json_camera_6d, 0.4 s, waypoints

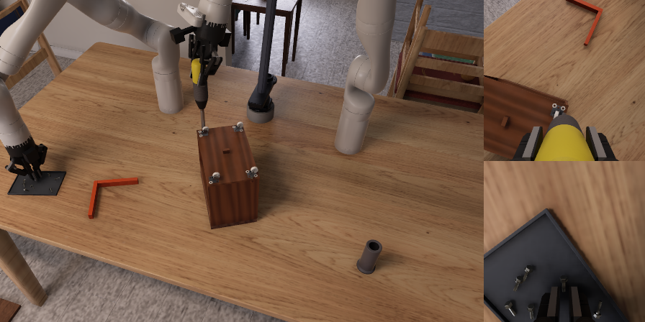R -636 35 1270, -1 70 72, 60 -57 56, 8. L -109 -222 1049, -27 77 57, -51 -62 60, 37. Camera 967, 1 -70 -71
{"right": {"position": [-0.636, 0.035, 1.270], "rotation": [-0.803, -0.430, 0.413, 0.596, -0.572, 0.564], "gripper": 0.008}, "left": {"position": [-0.109, -0.222, 1.049], "rotation": [-0.816, 0.130, -0.564, -0.510, -0.620, 0.595], "gripper": 0.037}}

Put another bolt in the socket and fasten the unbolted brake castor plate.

{"right": {"position": [-0.636, 0.042, 1.275], "rotation": [-0.800, -0.432, 0.416, 0.600, -0.569, 0.563], "gripper": 0.009}, "left": {"position": [-0.108, -0.220, 1.051], "rotation": [-0.817, 0.134, -0.560, -0.510, -0.620, 0.596], "gripper": 0.025}}
